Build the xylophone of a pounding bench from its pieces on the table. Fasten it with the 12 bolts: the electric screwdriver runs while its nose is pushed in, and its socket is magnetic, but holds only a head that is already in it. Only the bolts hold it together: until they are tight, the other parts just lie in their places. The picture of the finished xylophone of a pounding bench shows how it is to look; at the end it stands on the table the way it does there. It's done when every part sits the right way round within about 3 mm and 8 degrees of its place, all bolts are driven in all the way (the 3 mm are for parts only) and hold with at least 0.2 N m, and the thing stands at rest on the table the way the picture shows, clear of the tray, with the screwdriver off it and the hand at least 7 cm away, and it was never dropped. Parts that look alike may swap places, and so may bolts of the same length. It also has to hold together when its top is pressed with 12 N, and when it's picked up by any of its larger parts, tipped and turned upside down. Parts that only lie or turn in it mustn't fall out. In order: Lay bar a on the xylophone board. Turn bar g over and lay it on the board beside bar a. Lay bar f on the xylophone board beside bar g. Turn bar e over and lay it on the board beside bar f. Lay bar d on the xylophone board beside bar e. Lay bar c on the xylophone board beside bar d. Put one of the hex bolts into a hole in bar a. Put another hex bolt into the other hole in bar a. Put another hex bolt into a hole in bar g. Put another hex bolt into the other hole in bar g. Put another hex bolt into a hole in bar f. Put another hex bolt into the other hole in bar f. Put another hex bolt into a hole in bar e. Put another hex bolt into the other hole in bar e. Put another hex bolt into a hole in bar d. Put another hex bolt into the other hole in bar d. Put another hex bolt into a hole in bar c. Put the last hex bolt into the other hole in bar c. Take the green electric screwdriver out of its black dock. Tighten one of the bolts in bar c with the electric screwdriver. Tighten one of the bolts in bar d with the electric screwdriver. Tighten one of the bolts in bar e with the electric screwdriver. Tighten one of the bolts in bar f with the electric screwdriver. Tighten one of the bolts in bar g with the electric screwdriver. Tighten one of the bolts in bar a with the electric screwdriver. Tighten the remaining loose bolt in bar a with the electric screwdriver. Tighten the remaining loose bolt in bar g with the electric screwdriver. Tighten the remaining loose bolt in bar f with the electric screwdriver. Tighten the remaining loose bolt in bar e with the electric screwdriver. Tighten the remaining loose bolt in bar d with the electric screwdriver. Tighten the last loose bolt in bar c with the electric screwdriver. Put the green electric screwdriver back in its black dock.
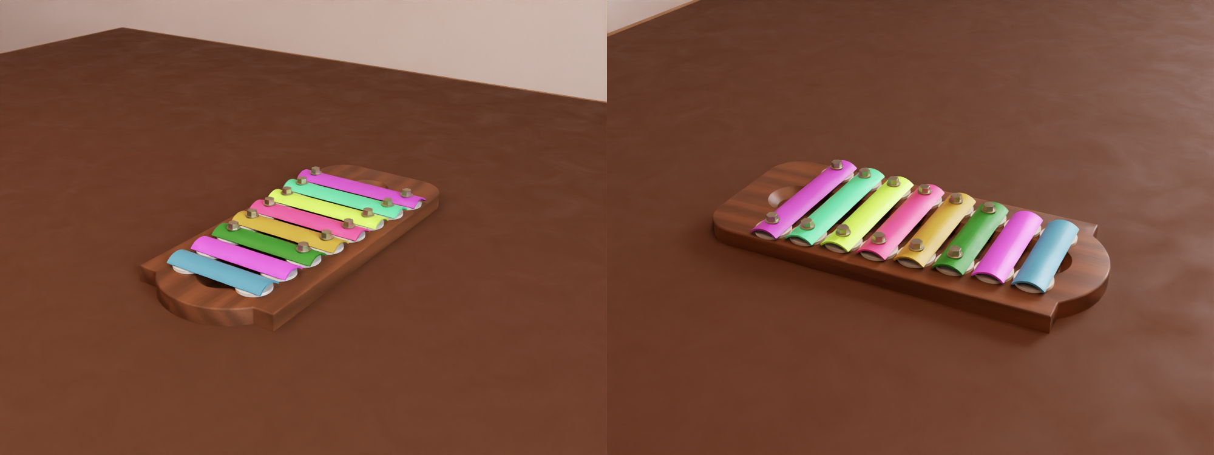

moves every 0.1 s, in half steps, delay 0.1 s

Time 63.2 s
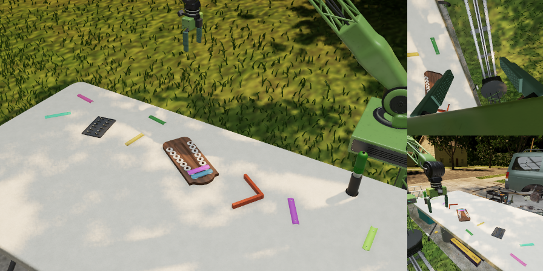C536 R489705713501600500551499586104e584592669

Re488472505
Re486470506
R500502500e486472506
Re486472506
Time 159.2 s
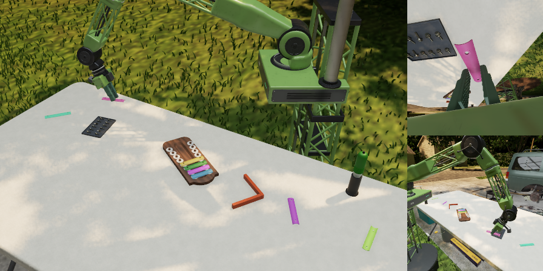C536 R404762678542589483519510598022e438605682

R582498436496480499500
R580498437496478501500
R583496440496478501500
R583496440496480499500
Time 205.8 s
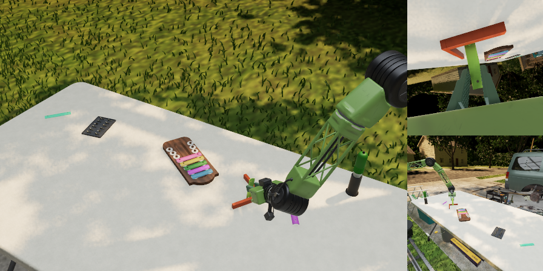C536 R541760534461550578410499456023e630633504

R502504499
hold
R502506501
hold
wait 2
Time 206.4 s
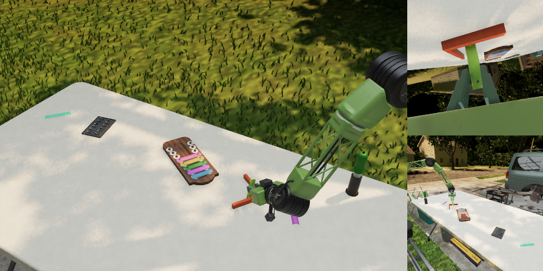C536 R541760534461549578410499456022e630633504

R500506500499500498515
hold
hold
R500498500500500500500
hold
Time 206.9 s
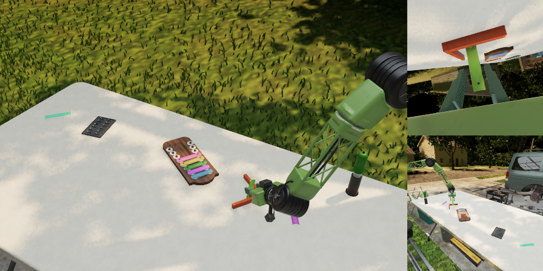C536 R541761534462550578410500456038e630634504

R500502500495500496500
R501504502487500494500
R501504502482500491500
R499506502477500487500
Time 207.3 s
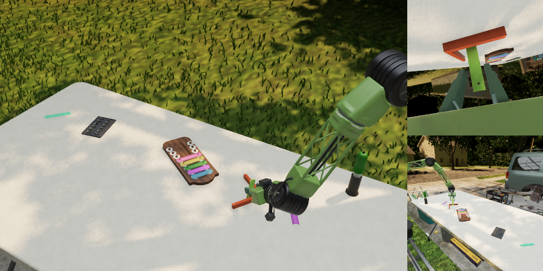C536 R541762534463556574410499456038e630630507

R499508502471500486500
R499506502467500485500
R499506502466500482500
R499508502466500482500
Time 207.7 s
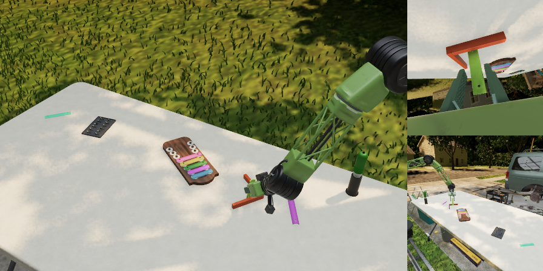C536 R541763534470575560410500456037e630623515

R500508500466500482500
R500506500466500482500
R500506500465500484500
R500508500465502484500
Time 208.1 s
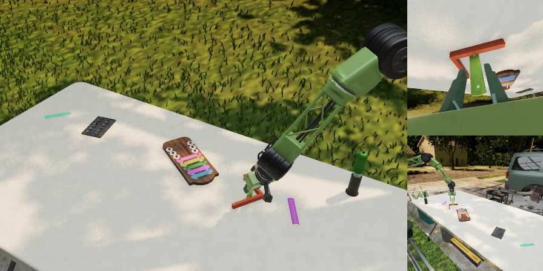C536 R541765534481590538410500456038e629619526

R501508498466500482500
R501508498466500482500
R502508499464500482500
R502508501464500482500
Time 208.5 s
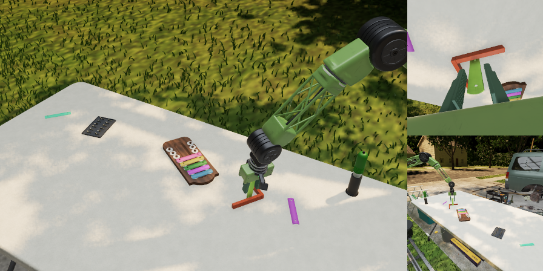C536 R541767534493599514410499456038e627621536

R502508499466500482500
R502506499465500484500
R503504497465500484500
R503506497464500482500
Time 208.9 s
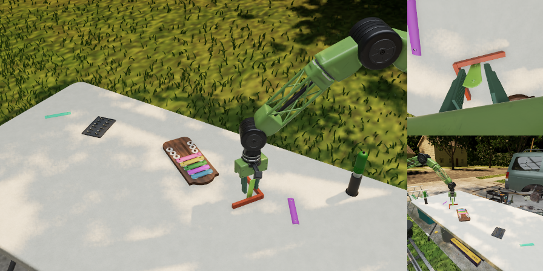C536 R542768533505599488410499457038e624627547

R504508495464500482500
R503506497466500482500
R503506497466500482500
R504506495466500482500
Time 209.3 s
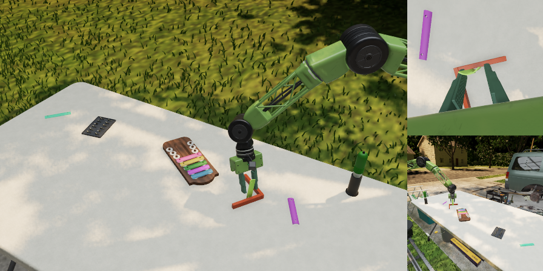C536 R542769532517591463410499457037e621639557

R504506495467500485500
R503504497471500486500
R502502499478500488500
R502500499484500491500
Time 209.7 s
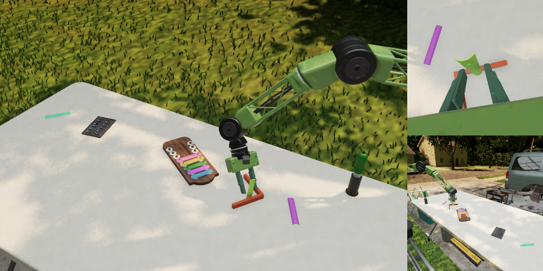C536 R542770531526579444410499457038e619651563

hold
R500502500496500499500
R501500498
hold
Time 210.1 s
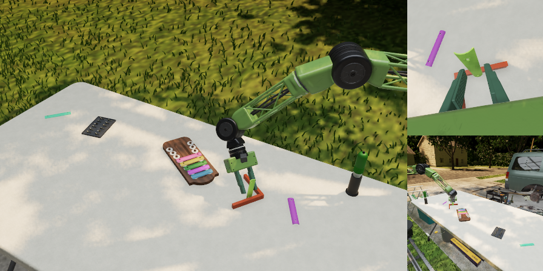C536 R542770531528575440410499457038e618654565

hold
hold
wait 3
R500500500500500500479
hold
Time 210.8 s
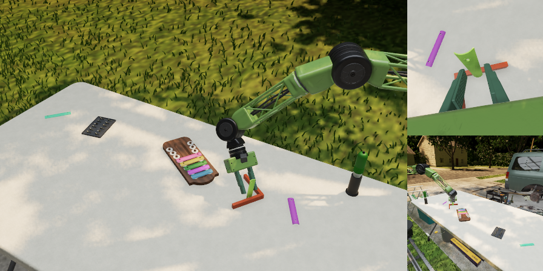C536 R543770531528574439410499457037e618654565

hold
hold
hold
R500500500500500500493
hold
R500500500500500500504
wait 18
R500492500502500501500
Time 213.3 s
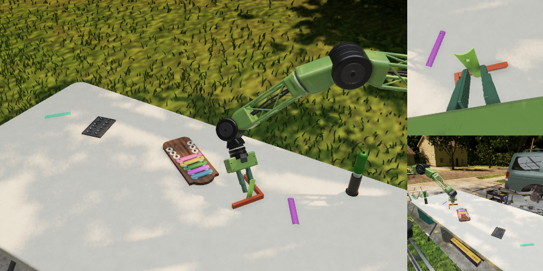C536 R543770531528575440410499457022e619654565

R499480502504498501500
R501476502512496503500
R501486504523494508500
R499490504530492510500
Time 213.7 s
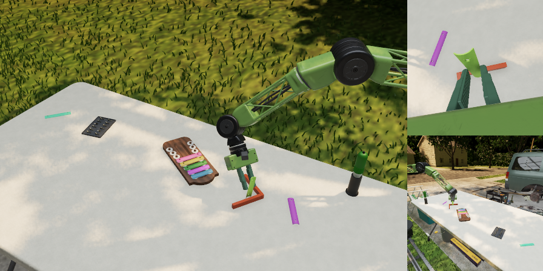C536 R543766531527581447411500455022e619646562

R499488502532490513500
R498490501533488515500
R497488503533486517500
R493488504533486517500
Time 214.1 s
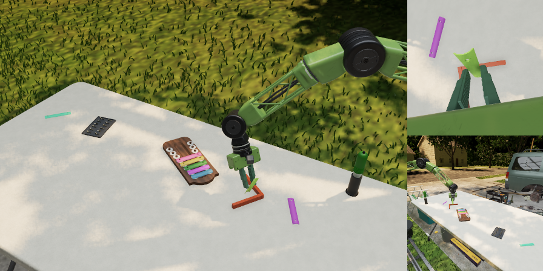C536 R542764532521593470415502447022e622634553

R492490508530486519500
R488492507530484521500
R486494506528484520500
R484494506527482522500
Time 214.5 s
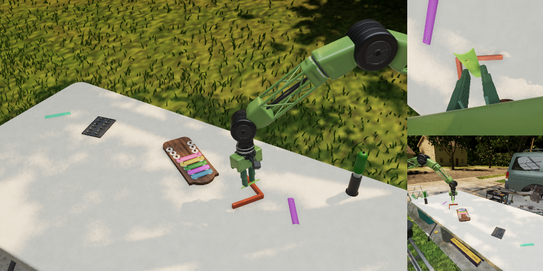C536 R540762534509599493421503439022e624626545

R483494508525480523500
R481494509523480523500
R481494509521478522500
R481496507518476524500
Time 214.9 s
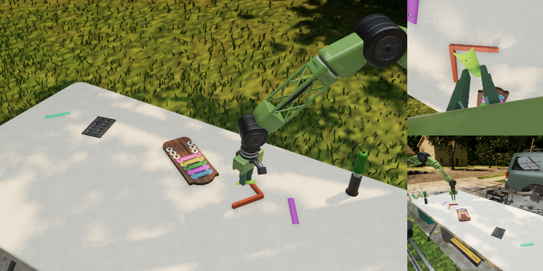C536 R536760536492599510431502427022e627619539

R479498507516474523500
R479498509514474523500
R478498506510472524500
R478498504506470522500
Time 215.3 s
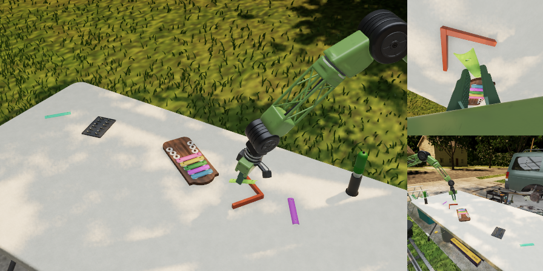C536 R531760538472594517448500415022e629615536

R480498505504470522500
R480498505500470521500
R478498506497468518500
R478500506495468517500
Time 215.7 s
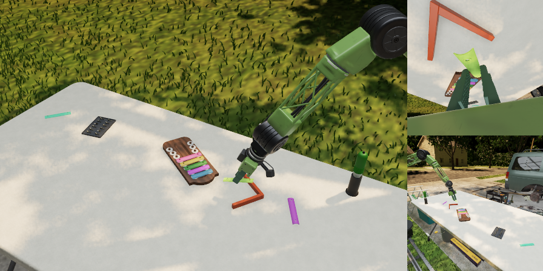C536 R526759538455589509470494405022e629613540

R479500507493468517500
R482498505492470514500
R484500504493474510500
R489500503492478508500
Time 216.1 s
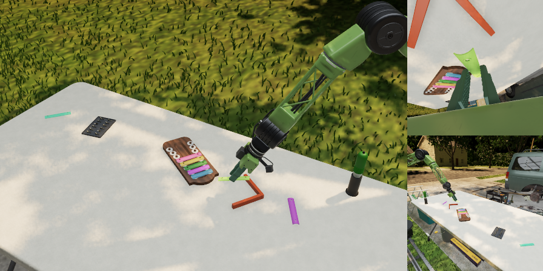C536 R522759539445583494493488401022e628614547

R487500503492478506500
R484498504490472508500
R483500502488468507500
R482498503488466507500
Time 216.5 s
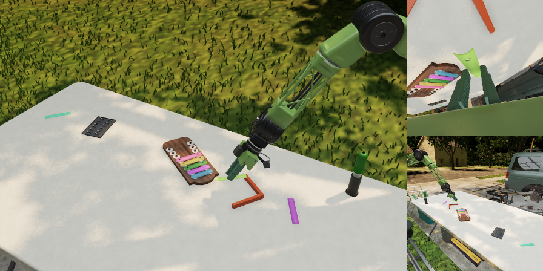C536 R519759539444579476514481403022e627617555

R484498504488464507500
R482498503488464505500
R484500504491466504500
R487500503493468502500
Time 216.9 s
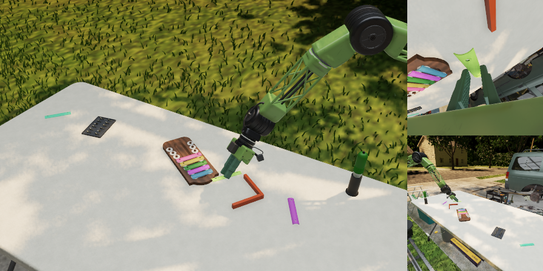C536 R517758540449575458537475410022e626622562

R488496505493474502500
R493500504496480501500
R494500500498488501500
R496498499500494500500
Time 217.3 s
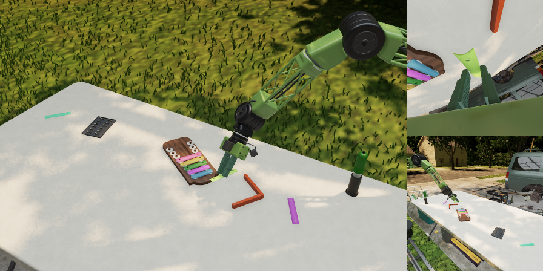C536 R515758540457573446553473420022e624630568

R499500502500498500500
hold
R500500500
B501499500
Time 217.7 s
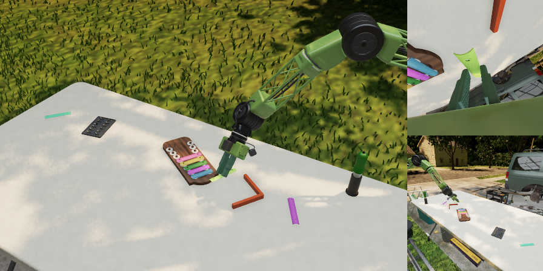C536 R515758540458573446554472421022e624630569

B506495497
B517487491
B529478485
B539471481
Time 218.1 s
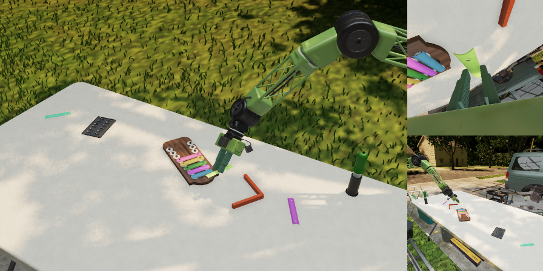C536 R507758552456573447552473419022e616630578

B544468479
B546468478
B544471479
B537476483
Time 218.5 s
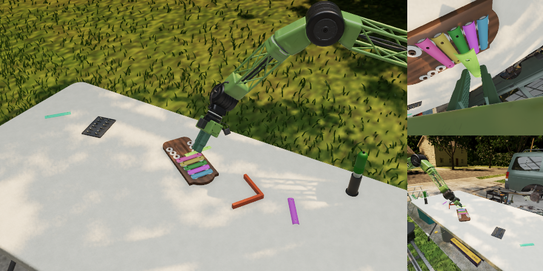C536 R486758584453573450547472416022e597630602

B527483487
B515491492
hold
hold
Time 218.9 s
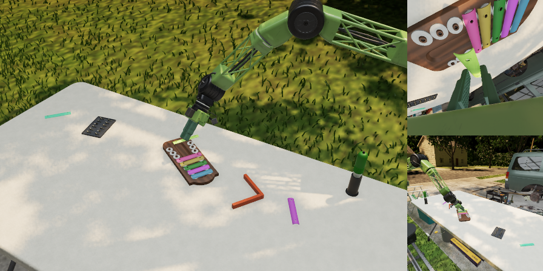C536 R478758596452573451544472415022e589630612

hold
hold
hold
hold
hold
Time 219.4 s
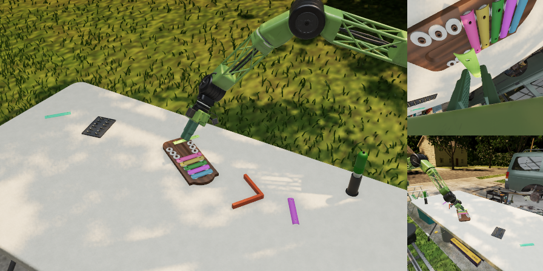C536 R479758596452573451544473415022e590630611

hold
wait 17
R501514498
R501532498
R499546498
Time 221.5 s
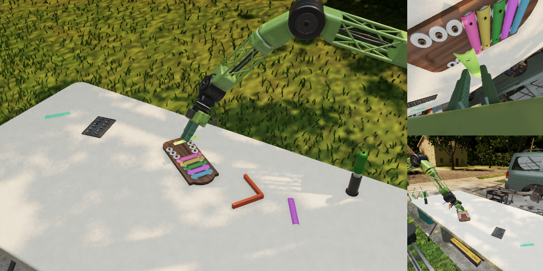C536 R479762595452573451544472415022e589633611

R499546496501500498500
R499538496
R499528498
R498518499
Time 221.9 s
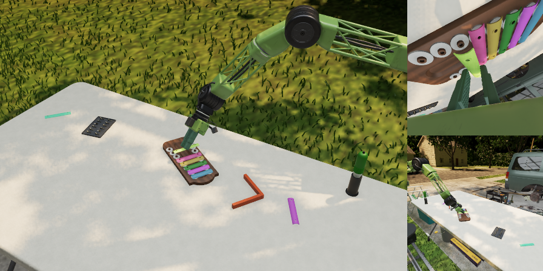C536 R478770595452573451544472415022e588639611

R498512499
R500510500
R500506500
R500504500
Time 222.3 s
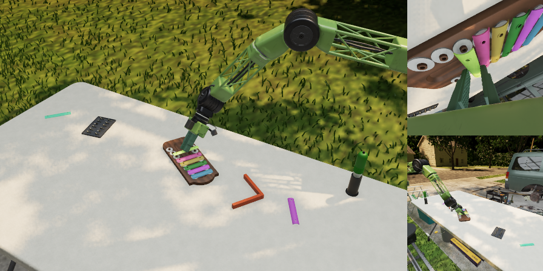C536 R478772595452573451544472415022e587642611

hold
hold
R501500498
hold
hold
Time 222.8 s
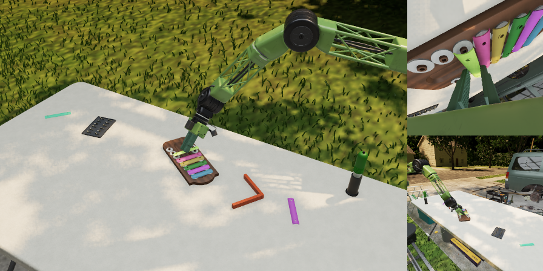C536 R478773594452573451544472415022e587642611

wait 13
R500504500
R500508500
R499510502500498500500
R499508502
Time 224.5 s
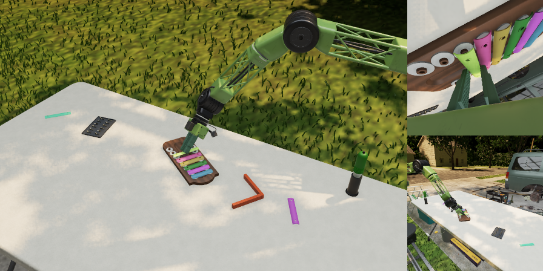C536 R478774594453573451545472415022e587644611

R499506502
hold
R498502501
hold
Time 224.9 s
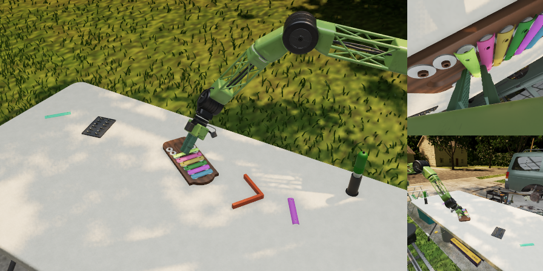C536 R478775595453573451545472415022e586645611

hold
hold
R500500500
hold
R501500498
hold
R501500498
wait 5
R500502500500500500514
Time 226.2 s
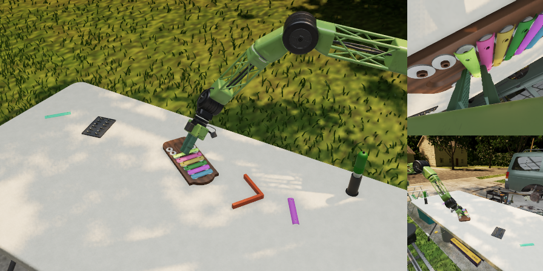C536 R478775594453573451545472415022e586644611

R500502500500500500505
R500500500
hold
hold
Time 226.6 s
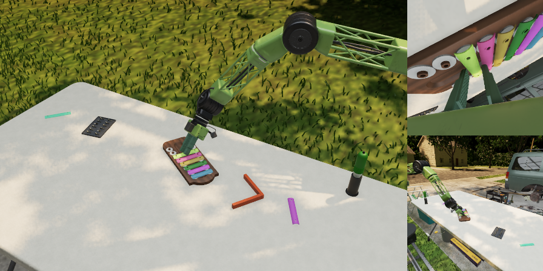C536 R478775594453573451545472415028e586644611

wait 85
R500498500
R500486500498504499500
R502476501499508498500
R502478501497516495500
R501488498495526495500
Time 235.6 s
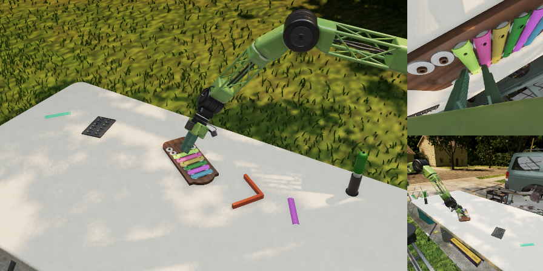C536 R478771595451573453541471413028e587640610

R500490500496532493500
R499484502494534492513
R499484502494534492500
R501490502496534491500
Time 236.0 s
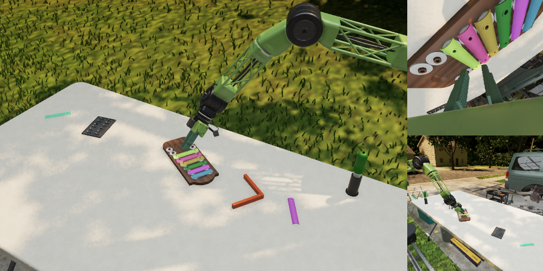C536 R478768595445574462517465408039e588633606

R503488505496534491500
R506488508494536492500
R508494508494536492500
R506494508496534493500
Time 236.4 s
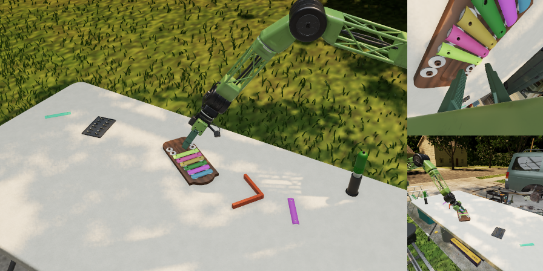C536 R478766596441576472493461408041e589629603

R508492508496534493500
R509494511496534493500
R511498511496534493500
R509498511496536493500
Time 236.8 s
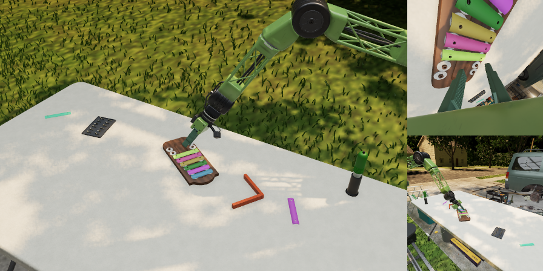C536 R480765599440579486464458417041e590623599

R509498511496536493500
R510498509496534493500
R509498511496534493500
R509498511496536493500
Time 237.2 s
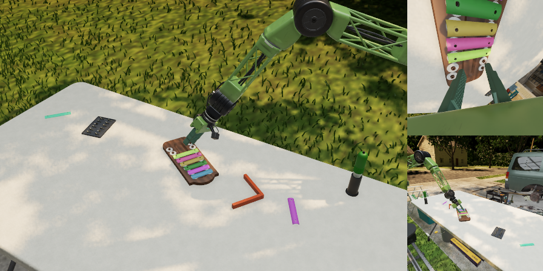C536 R482765602443582499441458431041e590621595

R509500511495536495500
R509500511495534495500
R509500511495534495500
R510500509495536495500
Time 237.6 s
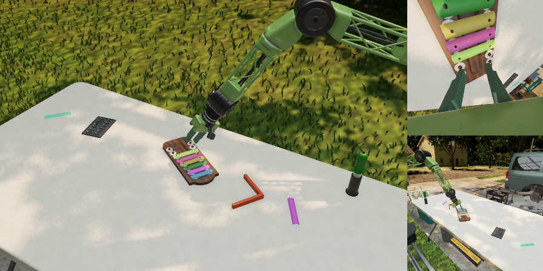C536 R484764605448585510423458452041e590620592

R512502510495536496500
R512502510495536496500
R509500511493536494500
R510500509493534494500
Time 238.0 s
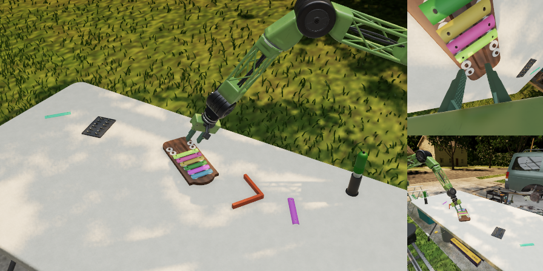C536 R486765607454587519413459474041e590620590

R509500511495534496500
R511500511495536496500
R511502511493536496500
R511500511493534496500
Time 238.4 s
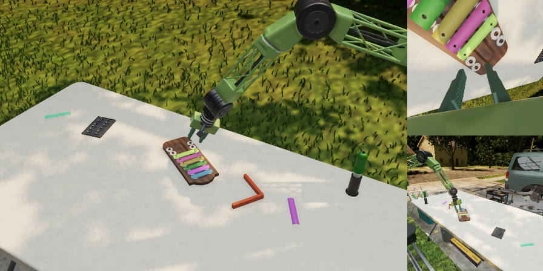C536 R489765610464590526408462504041e589621588

R510500509493534496500
R510500507493536496500
R510500509493536496500
R510500509493534496500
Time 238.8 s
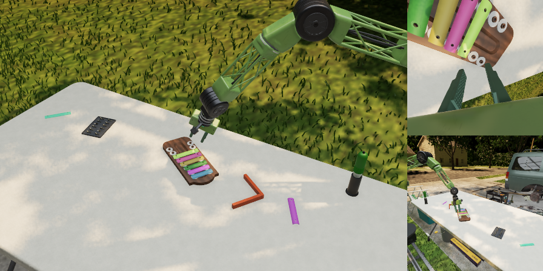C536 R492765612475592529412466532041e589623588

R509498511493534496500
R509500511491534495500
R510502509491534495500
R512502510491534493500
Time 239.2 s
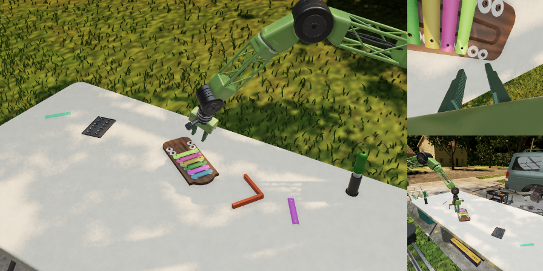C536 R494765615485595528422471556041e588625590

R510500509491534493500
R509500511491534495500
R510500509489534495500
R510500509489534495500
